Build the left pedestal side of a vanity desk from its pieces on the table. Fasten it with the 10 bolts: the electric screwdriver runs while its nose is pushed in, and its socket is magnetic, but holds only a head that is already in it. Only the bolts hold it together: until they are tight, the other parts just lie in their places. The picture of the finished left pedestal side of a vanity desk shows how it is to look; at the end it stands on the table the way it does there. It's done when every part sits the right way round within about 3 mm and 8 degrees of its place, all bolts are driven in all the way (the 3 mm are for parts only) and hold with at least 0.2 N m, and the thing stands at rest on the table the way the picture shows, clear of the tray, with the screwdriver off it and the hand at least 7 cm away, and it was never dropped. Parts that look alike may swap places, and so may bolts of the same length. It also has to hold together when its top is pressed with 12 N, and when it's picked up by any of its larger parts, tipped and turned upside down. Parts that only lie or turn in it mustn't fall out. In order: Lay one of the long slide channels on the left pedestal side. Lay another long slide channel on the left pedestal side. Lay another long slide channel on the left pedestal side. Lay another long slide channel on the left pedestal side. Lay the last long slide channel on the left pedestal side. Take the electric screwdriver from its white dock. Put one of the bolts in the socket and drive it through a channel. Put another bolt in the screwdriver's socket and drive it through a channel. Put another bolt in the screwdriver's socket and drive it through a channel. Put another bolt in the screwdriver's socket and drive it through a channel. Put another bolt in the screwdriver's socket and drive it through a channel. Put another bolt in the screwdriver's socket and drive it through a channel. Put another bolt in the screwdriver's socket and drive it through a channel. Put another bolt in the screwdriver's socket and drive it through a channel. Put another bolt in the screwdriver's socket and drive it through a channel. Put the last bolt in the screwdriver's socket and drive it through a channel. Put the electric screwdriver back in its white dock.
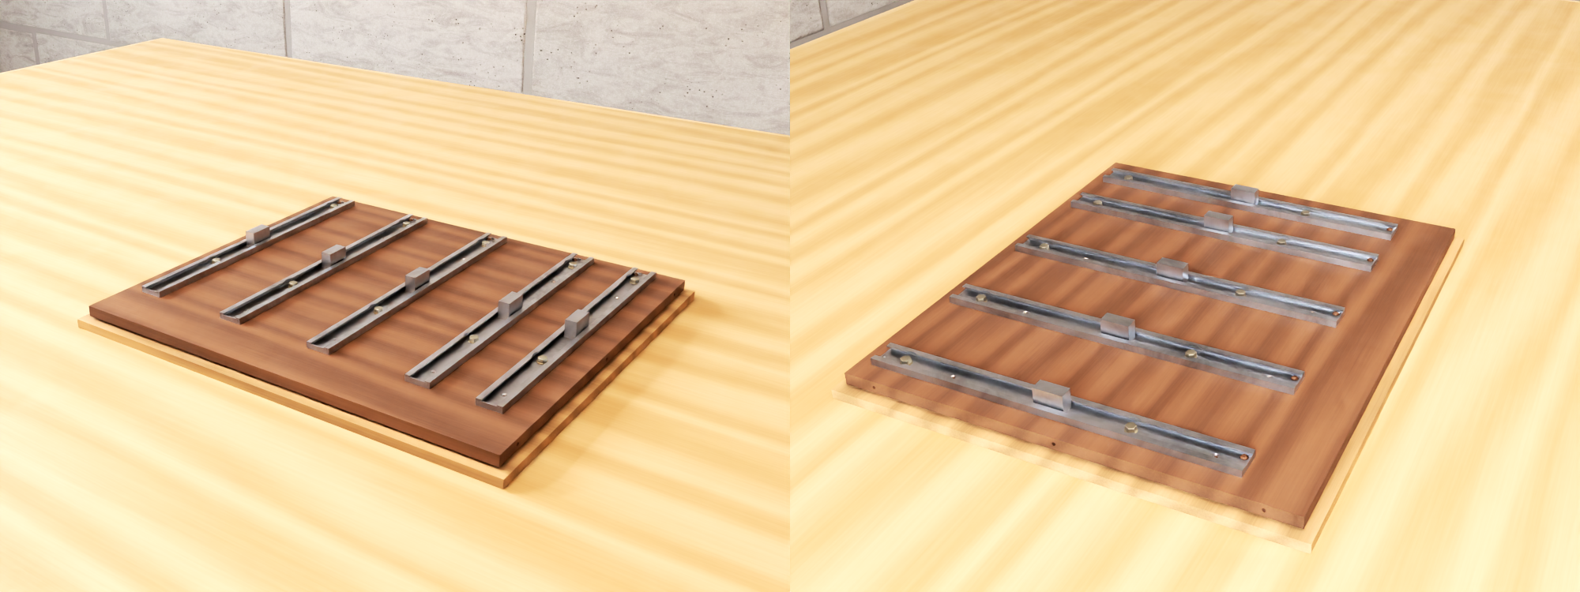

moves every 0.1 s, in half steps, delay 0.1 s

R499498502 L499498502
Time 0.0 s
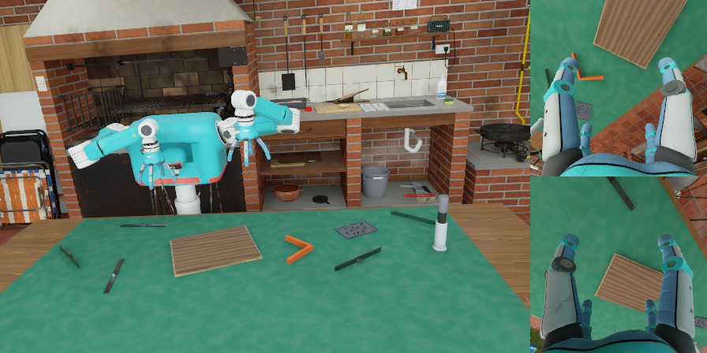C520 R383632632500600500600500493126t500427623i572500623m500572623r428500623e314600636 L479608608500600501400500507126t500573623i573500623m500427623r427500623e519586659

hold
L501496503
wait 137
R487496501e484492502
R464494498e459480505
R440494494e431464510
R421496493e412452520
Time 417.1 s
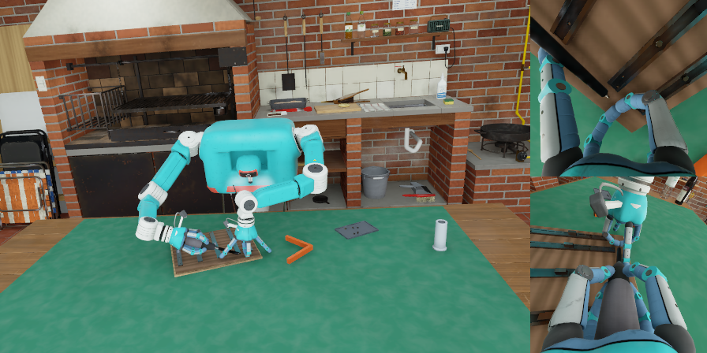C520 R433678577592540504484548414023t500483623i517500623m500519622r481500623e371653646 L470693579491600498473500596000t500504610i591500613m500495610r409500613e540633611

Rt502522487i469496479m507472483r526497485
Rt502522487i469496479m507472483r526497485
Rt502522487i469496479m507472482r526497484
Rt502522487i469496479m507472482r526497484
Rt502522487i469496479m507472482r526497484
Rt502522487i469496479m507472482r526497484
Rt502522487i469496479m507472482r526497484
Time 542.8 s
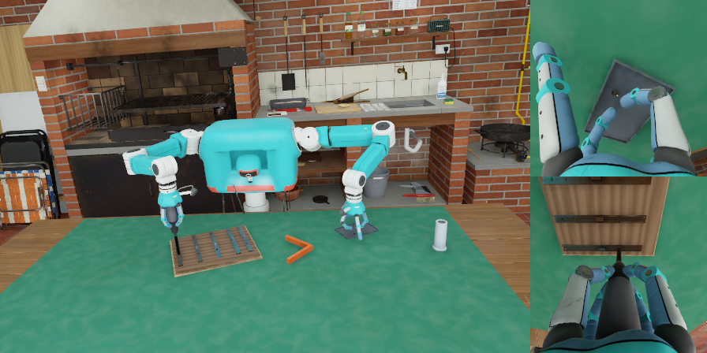C520 R407656581499600501452500412023t500483623i516500623m500519622r482500623e364612638 L577691612500600501400500495012t500513611i594500611m500487611r404500608e619609664

R499498502t501522486i470497480m505471481r528498482
R500504500t501522486i470497480m505471481r528498482
R500510500t501522486i470497480m505471481r528498482
R499514502t501522486i470498480m505471481r528498482
R499514502t501522486i470498480m505471481r528498482
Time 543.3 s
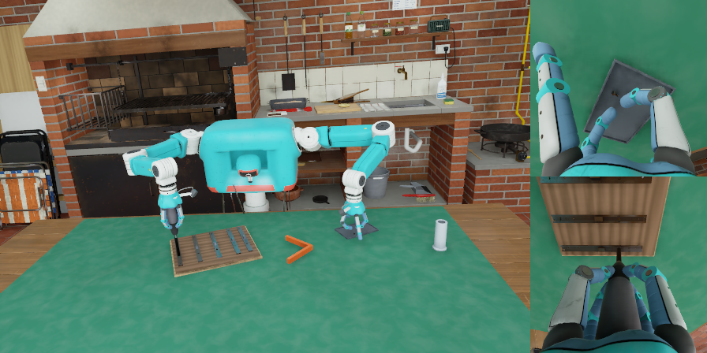C520 R407658581499600501452501412023t500483623i516500623m500519622r482500623e364613638 L577691612500600501400500495012t500513611i594500611m500487611r404500608e619609664

R500514504t501522487i471497481m505471482r528498483
Rt501522487i471498481m505471482r528498483 L500498500
Rt501522487i471498481m505471482r528498483
R498506504t501522487i471498481m505471482r528498483
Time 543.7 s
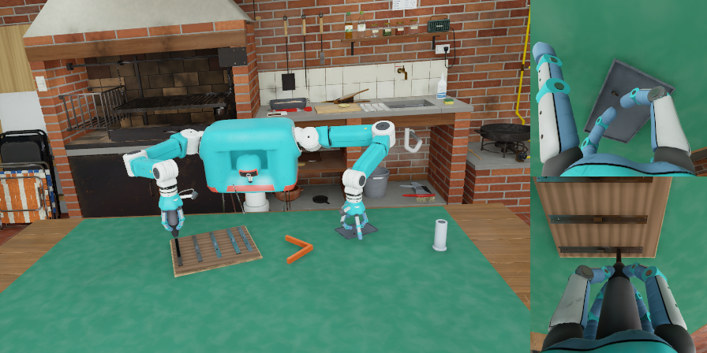C520 R407659581499600500452500412022t500484623i516500623m500519622r482500623e364614638 L577691612500600501400500495012t500513611i594500611m500487611r404500608e619609664

R498508504t501522487i471498481m505471482r528498483
Rt501522487i470498481m505471482r528498483
R499510502t501522487i471498481m505471482r528498483
Rt501522487i471498481m505471482r528498483
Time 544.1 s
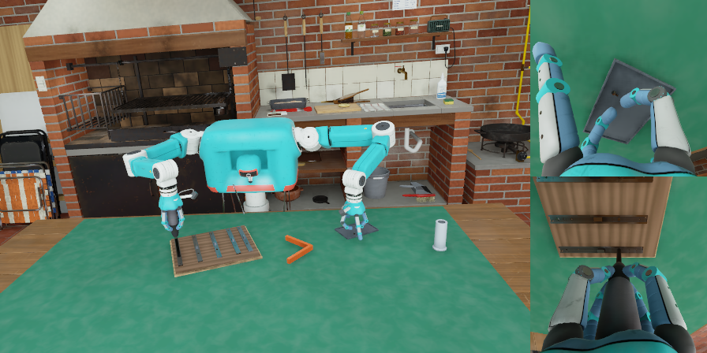C520 R407659581499600500452500412022t500484623i516500623m500519622r482500623e364614638 L577691612500600501400500495012t500513611i594500611m500487611r404500608e619609664

Rt501522487i471498481m505471482r528498483
Rt501522487i471498481m505471482r528498483
Rt501522487i471498481m505471482r528498483
Rt501522487i470498481m505471482r528498483e506542500
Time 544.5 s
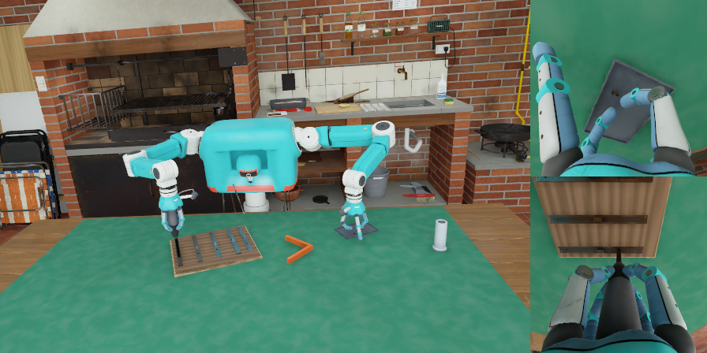C520 R407659581499600500452500412022t500484623i516500623m500519622r482500623e364614638 L577691612500600501400500495012t500513611i594500611m500487611r404500608e619609664

Rt501522487i470498481m505471482r528498483
Rt501522487i470498481m505471482r528499483
Rt501522487i470498481m505471482r528499483
R499508502t501522487i470498481m505471482r528499483
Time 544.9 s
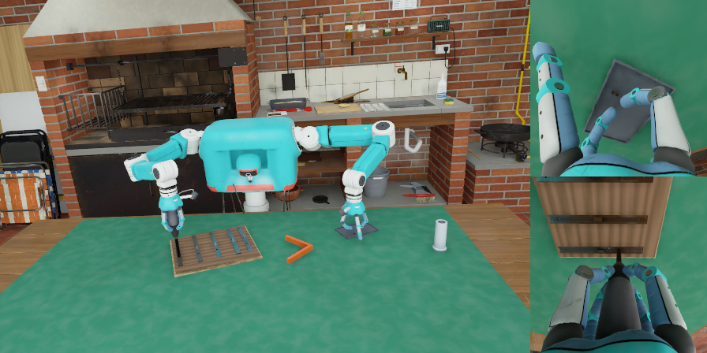C520 R407659581499600500452500412022t500484623i516500623m500519622r482500623e365618638 L577691612500600501400500495012t500513611i594500611m500487611r404500608e619609664

Rt501522486i470498480m505471481r528499483
Rt501522486i470498480m505471481r528499483
R499510502t501522486i470498480m505471481r528499483
Rt501522487i471498481m505471482r528499483
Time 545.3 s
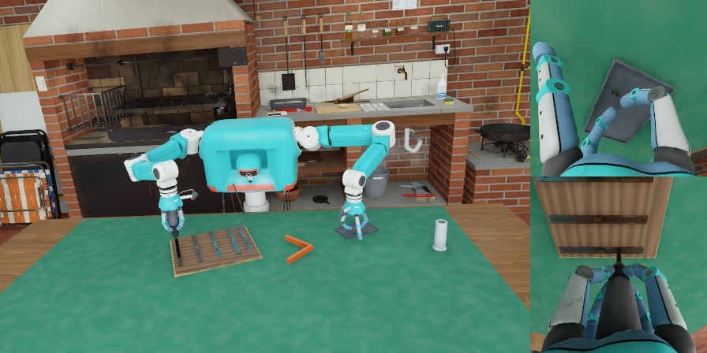C520 R407660581499600500452500412022t500483623i516500623m500519622r482500623e365619638 L577691612500600501400500495012t500513611i594500611m500487611r404500608e619609664

Rt501522487i471498481m505471482r528499483 L499502497
Rt501522487i470498481m505471482r528499483 L498506495
Rt501522487i470498480m505471482r528499483 L499508493
Rt501522486i470498480m505471481r528499483 L498506495
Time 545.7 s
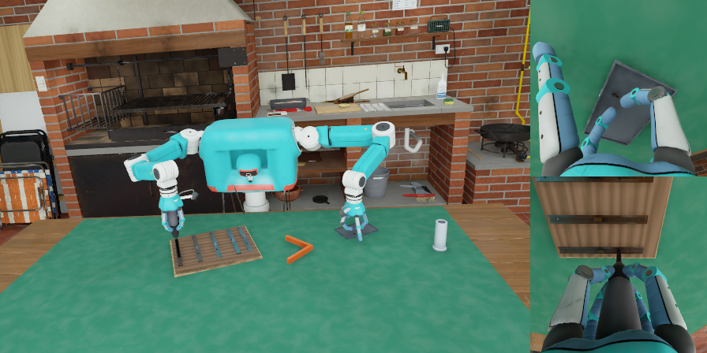C520 R407660581499600500452500412022t500483623i516500623m500519622r482500623e365619638 L577692611500600501400500495012t500513611i594500611m500487611r404500608e618610663

Rt501522486i470498480m505471481r528499483 L497506497
Rt501522487i471498481m505471482r528499483 L499506497
Rt501522487i471498481m505471482r528499483 L501508498
Rt501522487i470498480m505471482r528499483 L500508500
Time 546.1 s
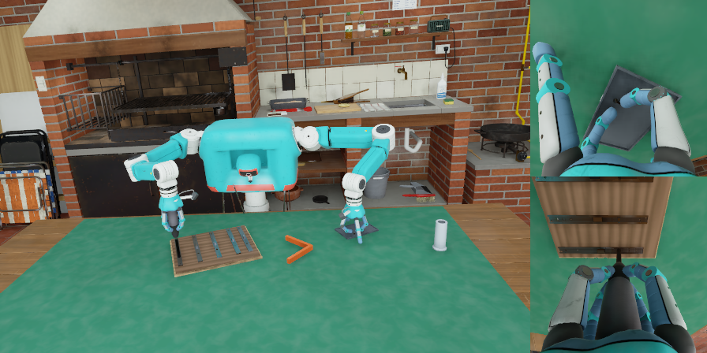C520 R407660581499600500452500412022t500483623i516500623m500519622r482500623e365619638 L576694610500600501400500495012t500513611i594500611m500487611r404500608e618613662

Rt501522487i470498480m505471482r528499483 L500506500
R498510504t501522486i470498480m505471482r528499483 L501504498
Rt501522486i471498481m505471482r528499483 L500498500
Rt501522486i471498481m505471482r528499483
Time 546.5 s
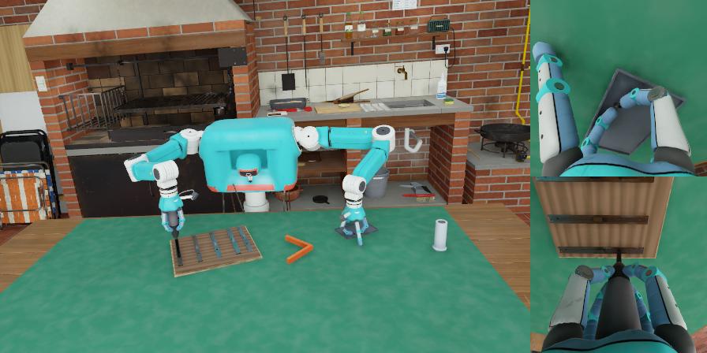C520 R407660581499600500452500412022t500483623i516500623m500519622r482500623e365619638 L576696610500600501400500495011t500512611i594500611m500488611r404500608e618614662

Rt501522486i471498481m505471482r527499483
Rt501522486i471498481m505471482r527499483
Rt501522486i471498481m505471482r527499483
Rt501522487i471498481m505471482r527499484 Lt500501500
Rt501522487i471498481m505471482r527499484
Rt501522487i471498481m505471482r527499484 Lm500499501
Rt501522487i471498481m505471482r527499484 Lt500501501
Rt501522487i471498481m505471482r527499484
Rt501522487i471498481m505471482r527499484 L499500502t500496500i503500498m500503500
Rt501522487i471498481m505471482r527499484 Lt500495500m500505500
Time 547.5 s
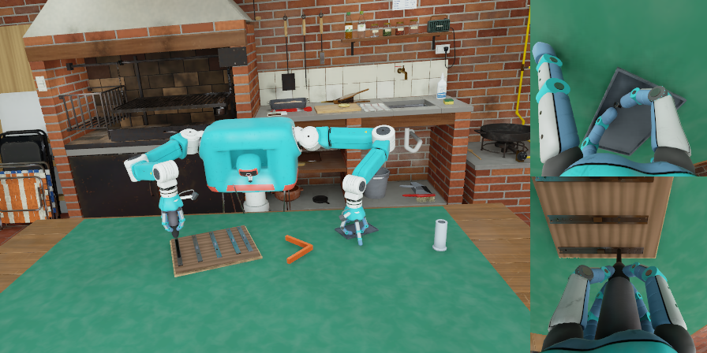C520 R407660581499600500452500412022t500483623i516500623m500519622r482500623e365619638 L576696610500600501400500495012t500513611i594500611m500488611r404500608e618614662

Rt501522487i471498481m505471482r527499484
Rt501522487i471498481m505471482r527499484 Lt500496500m500504500
Rt501522487i471498481m505471482r527499484 Lt500496501m500504501
Rt501522487i471498481m505471482r527499484 Lt500496501m500504501
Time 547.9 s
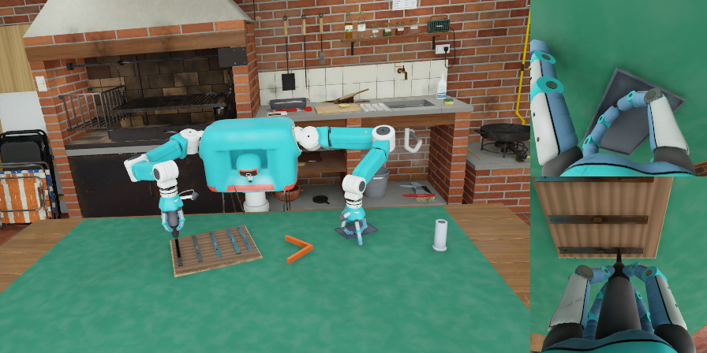C520 R407660581499600500452500412022t500483623i516500623m500519622r482500623e365619638 L576696610500600501400500495002t500508610i596500609m500492610r404500608e618614662

Rt501522487i471498481m505471482r527499484 Lt500499500m500501500
Rt501522487i471498481m505471482r527499484 Lt500499498i498500502m500502497r502500502
Rt501522487i471498481m505471482r527499484 Li495500504r503500503
Rt501522487i471498481m505471482r527499484 Lm500502498r504500504
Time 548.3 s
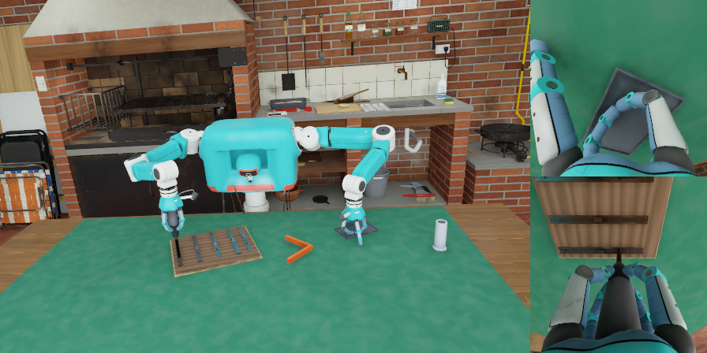C520 R407660581499600500452500412022t500483623i516500623m500519622r482500623e365619638 L576696610500600501400500495000t500505610i596500609m500494610r404500609e618614662

Rt501522487i471498481m505471482r527499484 Li496500503r505500504
Rt501522487i471498481m505471482r527499484 Li495500504
Rt501522487i471498481m505471482r527499484
Rt501522487i471498481m505471482r527499484 Li496500503r503500502
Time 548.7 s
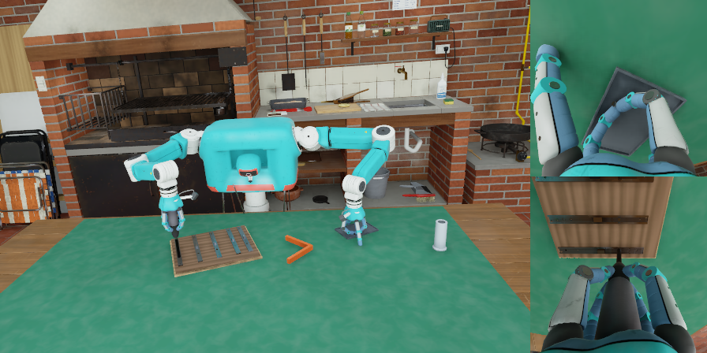C520 R407660581499600500452500412022t500483623i516500623m500519622r482500623e365619638 L576696610500600501400500495000t500506610i590500613m500494610r410500613e618614662

Rt501522486i471498481m505471482r527499484 Li497500502r504500502
Rt501522486i471498481m505471482r527499484 Li498500501
Rt501522487i471498481m505471482r527499484 Li498500502r503500502
Rt501522487i471498481m505471482r527499484 Li497500502
Rt501522487i471498481m505471482r527499484
Rt501522487i471498481m505471482r527499484 Li499500500
Rt501522486i471498480m505471482r527499484 Li498500501
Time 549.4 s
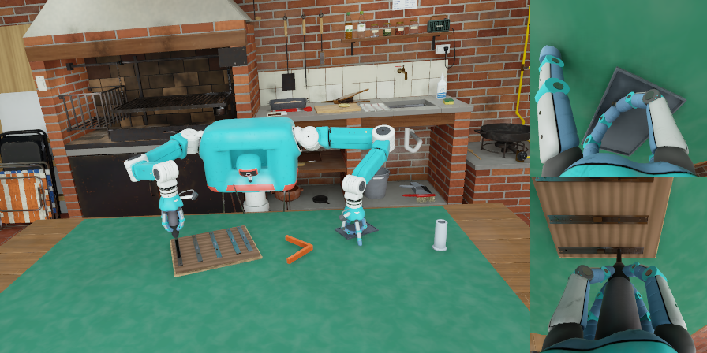C520 R407660581499600500452500412022t500483623i516500623m500519622r482500623e365619638 L576696610500600501400500495000t500506610i589500614m500494610r411500614e618614662

Rt501522486i471498480m505471482r527499484 Li497500502
Rt501522486i471498481m505471482r527499484
Rt501522486i471498481m505471482r527499484
Rt501522486i471498481m505471482r527499484
Rt501522486i471498481m505471482r527499484
Rt501522486i471498481m505471482r527499484
Rt501522486i471498481m505471482r527499484
Rt501522486i471498481m505471482r527499484
Rt501522486i471498481m505471482r527499484
Rt501522486i471498481m505471482r527499484
Rt501522486i471498481m505471482r527499484
Rt501522486i471498481m505471482r527499484
Rt501522486i471498481m505471482r527499484
Rt501522486i471498481m505471482r527499484
Rt501522486i471498481m505471482r527499484
R499506502t501522486i471498481m505471482r527499484 L500496500
R499500502t501522486i471498481m505471482r527499484 L499486497
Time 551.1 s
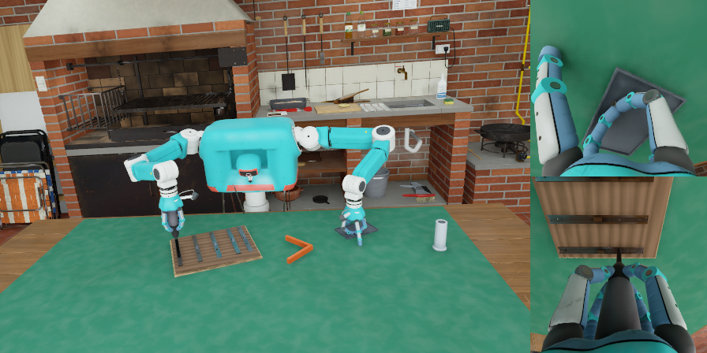C520 R407660581499600500452500412022t500483622i516500623m500519622r482500623e365619638 L576696610500600501400500495000t500506610i589500614m500494610r412500614e618614662

R499490502t501522486i471498481m505471482r527499484 L496470498
R497474503t501522486i471498481m505471482r527499484 L488448497
R498460504500500496500t501522487i471498481m505471482r527499484 L476436494500502500500
R502450501500500485500t501522486i470498479m505471482r527499483 L463434491500508500500
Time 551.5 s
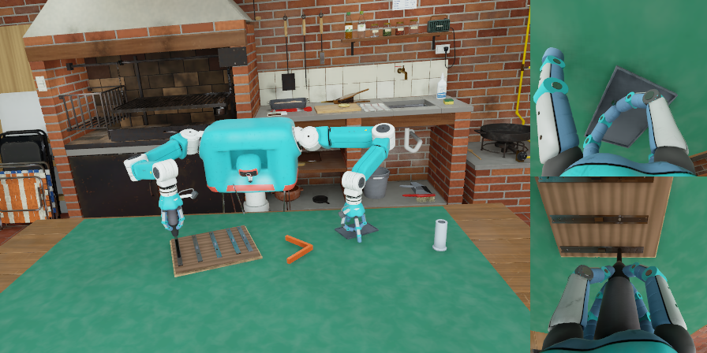C520 R407658581499600501452501412023t500483623i516500623m500519622r482500623e365618638 L575690610500600501400500495000t500506610i587500616m500494610r413500616e618611663

R507464499502500470500t501522486i470498479m505471481r527499483 L447442487500514500500
R512494496502500453500t501522487i470498480m505471482r527499484 L423464481499524502500
R516520498502500438500t501522487i470498480m505471482r527499484 L405484473499534502500
R518532499501500429500t501522487i470498480m505471482r527499484 L398494470499540502500
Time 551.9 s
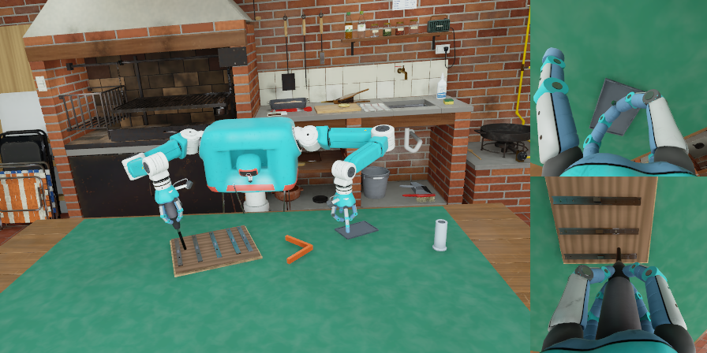C520 R409652581521598502453511412023t500483623i516500623m500519622r482500623e362619640 L564679606499600501400499506000t500506610i587500616m500494610r413500616e616613656

R520536498501500425500t501522486i470498479m505471481r527499483 L396496470497542503500
R522538498501500425500t501522486i470498479m505471481r527499483 L397498472497542503500
R523538497501500429500t501522486i470498479m505471481r527499483 L397498472497542503500
R527540498503500436500t501522486i470498479m505471481r527499483 L398494470497542503500
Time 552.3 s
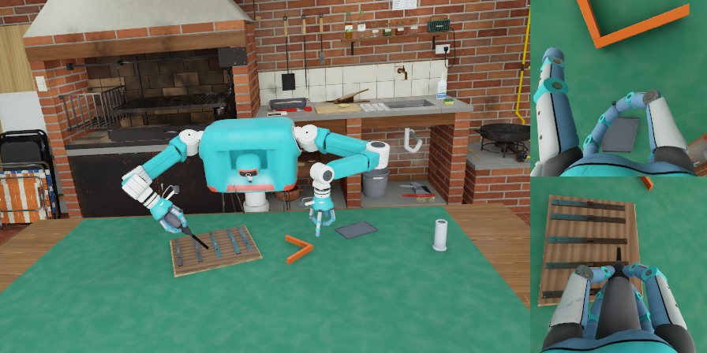C520 R415660580569573503466535413023t500483623i516500623m500519622r482500623e358636647 L541679600498600500407498536000t500506610i587500616m500494610r413500616e604625639

R534542497502500449500t501522486i470498479m505471481r527499483 L405490469497542503500t500499500
R545546497501500466500t501522486i470498479m505471481r527499483 L406492472497544503500
R554548496499500482500t501522486i470498479m505471481r527499483 L403498473497544503500
R554542496t501522486i470498479m505471481r527499483 L401500472497542503500m500503499
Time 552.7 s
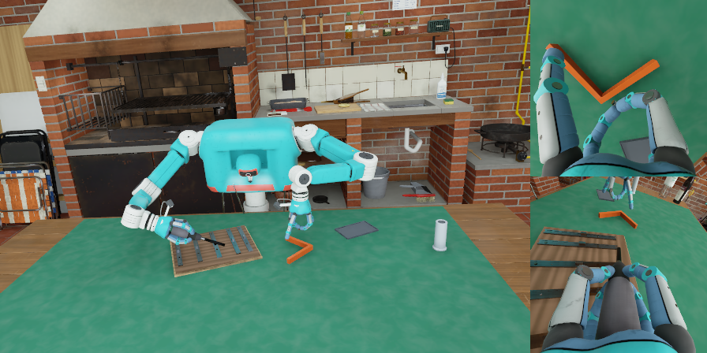C520 R422669579591541503482547413023t500483623i516500623m500519622r482500623e366651649 L519678593496600499423497564000t500505610i587500616m500494610r413500616e587630625

R546532498t501522486i470498479m505471481r527499483 L399500473497542503500
R533518499t501522486i470498479m505471481r527499483 L398500475495542502500
R522510500t501522486i470498479m505471481r527499483 L397502472494542504500m500503498
Rt501522486i470498479m505471481r527499483 L400506469495540502500t500498499
